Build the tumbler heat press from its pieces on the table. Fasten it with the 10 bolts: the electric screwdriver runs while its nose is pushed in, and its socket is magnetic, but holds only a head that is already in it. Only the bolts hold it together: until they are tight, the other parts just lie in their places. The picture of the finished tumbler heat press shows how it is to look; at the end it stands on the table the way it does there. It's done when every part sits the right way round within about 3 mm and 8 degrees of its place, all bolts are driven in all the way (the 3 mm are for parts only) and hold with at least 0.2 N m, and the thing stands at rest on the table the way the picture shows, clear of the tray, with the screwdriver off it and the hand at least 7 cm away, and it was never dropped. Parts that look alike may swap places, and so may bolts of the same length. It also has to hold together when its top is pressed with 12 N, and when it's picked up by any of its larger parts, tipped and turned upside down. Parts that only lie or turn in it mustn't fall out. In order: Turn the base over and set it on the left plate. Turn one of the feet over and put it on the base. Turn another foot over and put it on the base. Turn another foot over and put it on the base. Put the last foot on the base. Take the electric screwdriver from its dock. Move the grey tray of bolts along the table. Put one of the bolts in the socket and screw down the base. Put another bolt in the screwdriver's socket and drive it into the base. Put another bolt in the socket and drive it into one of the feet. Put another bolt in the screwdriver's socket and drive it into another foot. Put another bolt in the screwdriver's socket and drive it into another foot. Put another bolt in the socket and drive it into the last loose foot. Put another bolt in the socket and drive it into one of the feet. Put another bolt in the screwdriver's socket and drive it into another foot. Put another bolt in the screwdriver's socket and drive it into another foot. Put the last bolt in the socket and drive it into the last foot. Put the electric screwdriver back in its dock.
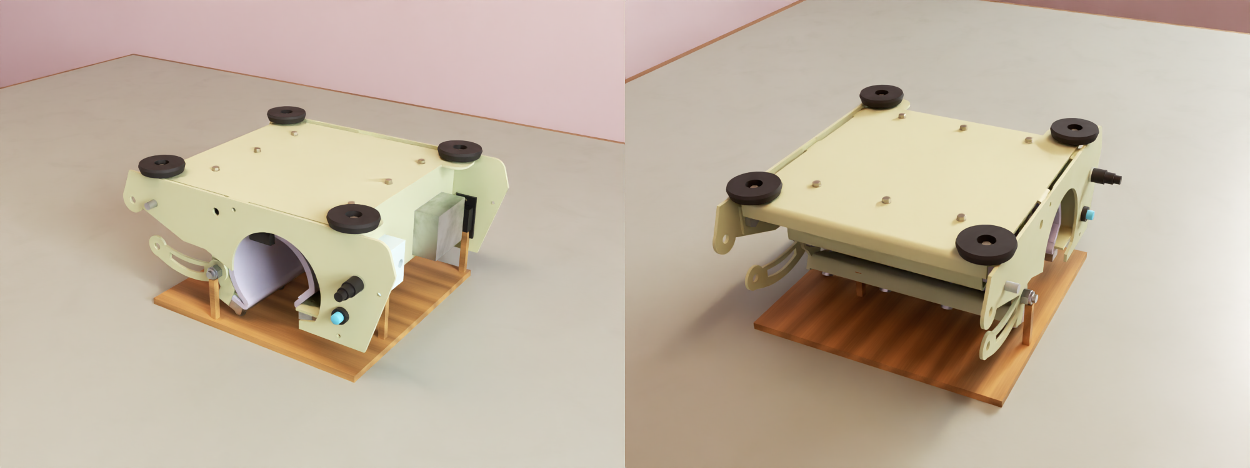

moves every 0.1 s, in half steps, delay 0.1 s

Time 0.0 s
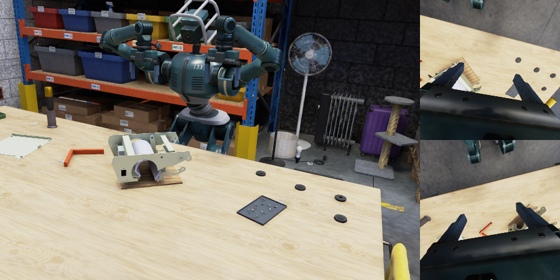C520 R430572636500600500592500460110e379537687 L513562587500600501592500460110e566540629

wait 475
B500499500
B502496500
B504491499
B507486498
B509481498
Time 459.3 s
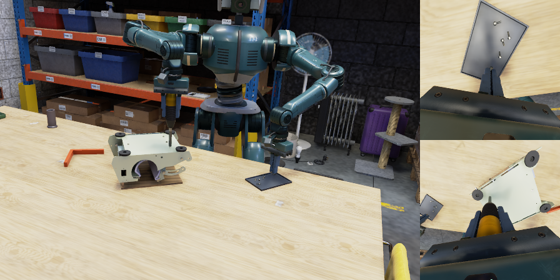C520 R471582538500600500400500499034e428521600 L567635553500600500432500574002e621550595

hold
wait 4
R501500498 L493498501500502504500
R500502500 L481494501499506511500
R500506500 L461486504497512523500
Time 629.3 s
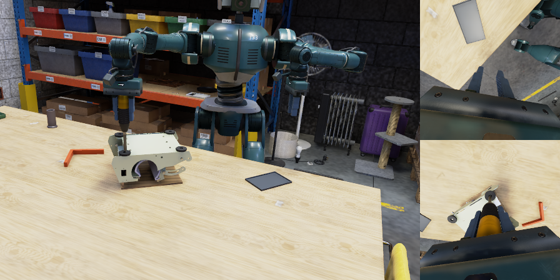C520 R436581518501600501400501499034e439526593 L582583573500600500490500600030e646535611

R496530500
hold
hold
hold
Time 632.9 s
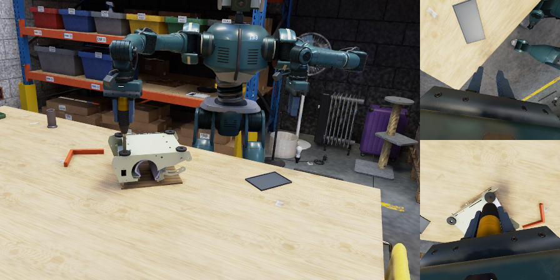C520 R436582518500600499400500499034e438527593 L582583573500600500491500600030e645535611

hold
hold
hold
hold
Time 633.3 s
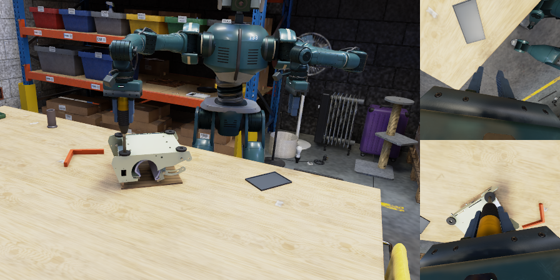C520 R436582518500600499400500499034e438527593 L582583573500600500491500600030e645535611

hold
hold
hold
hold
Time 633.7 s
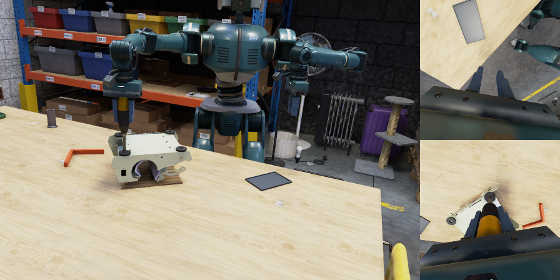C520 R436582518500600499400500499034e438527593 L582583573500600500491500600030e645535611

R497520501
R498514499
R498508499
R499502502
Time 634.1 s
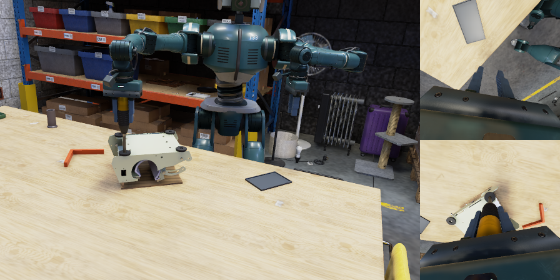C520 R436582518500600500400500499034e438527593 L582583573500600500490500600030e646535611

R499498502
R496500503
hold
R496504503
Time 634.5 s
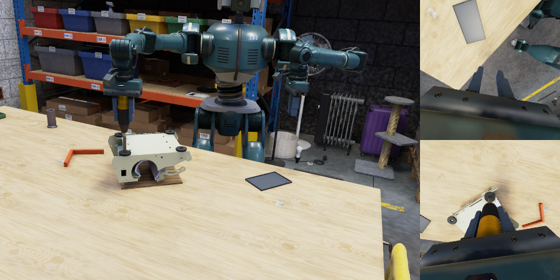C520 R436581518500600500400500499034e438526593 L582583573500600500490500600030e646535611

R498504504
R498504504
R498504504
R497508501
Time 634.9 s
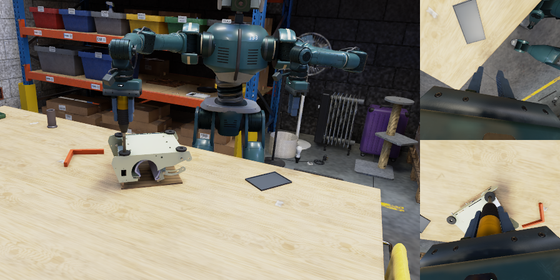C520 R435582518500600499400500499034e436526594 L582583573500600500490500600030e645535611

R497512501
R498516499
R501518498
R501516498
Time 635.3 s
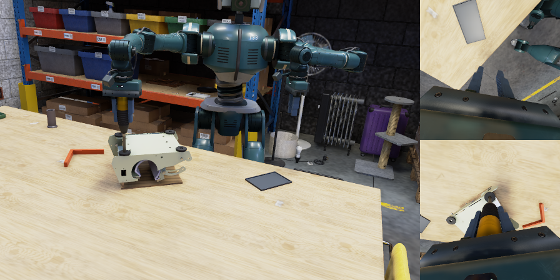C520 R435582518501600500400501499034e437527594 L582583573500600500491500600030e645535611

hold
hold
hold
hold
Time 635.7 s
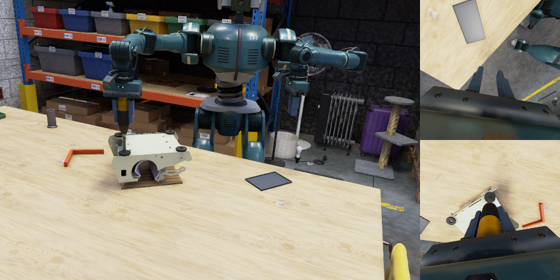C520 R435583518500600500400500499034e438527593 L582583573500600500491500600030e645535611

hold
hold
hold
hold
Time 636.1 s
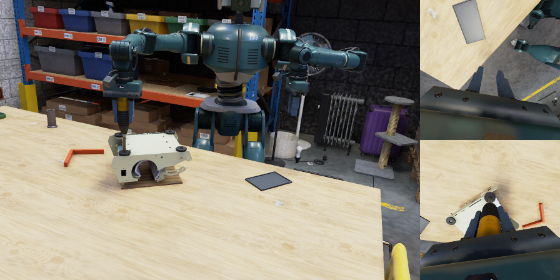C520 R435583518500600500400500499034e438527593 L582583573500600500490500600030e645535611

hold
hold
hold
hold
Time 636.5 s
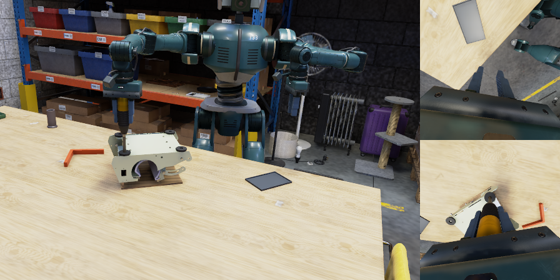C520 R435583518500600500400500499034e438527593 L582583573500600500490500600030e645535611

hold
hold
hold
R498514499
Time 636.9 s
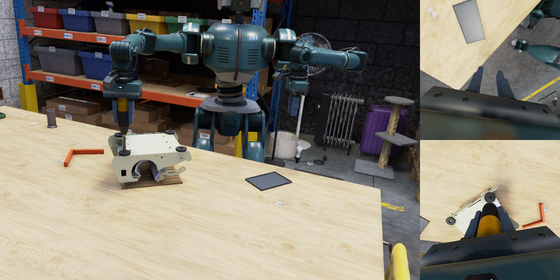C520 R435583518500600500400500499034e438527593 L582583573500600500490500600030e645535611

R498516499
R500518500
hold
hold
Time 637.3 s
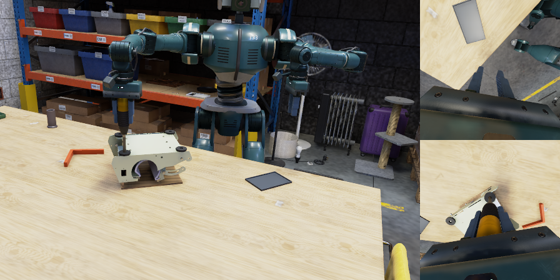C520 R435583518500600500400500499034e438527593 L582583573500600500491500600030e645535611

hold
hold
hold
hold
